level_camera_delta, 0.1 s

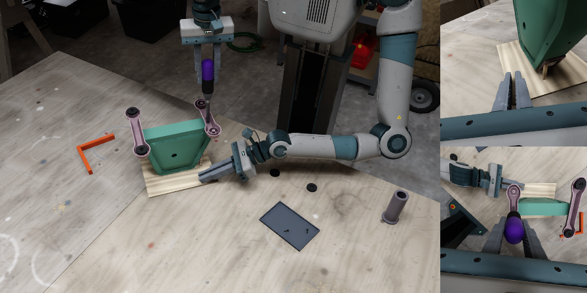R -32 632 915, -1 100 1, -99 -1 -16, 33. L -50 954 839, -88 46 -10, -11 1 99, 8. Base. Camera 976, 0 70 72, 100 0 0

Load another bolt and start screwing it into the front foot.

R498503499499500500490 L505532501502500490501 B500500500
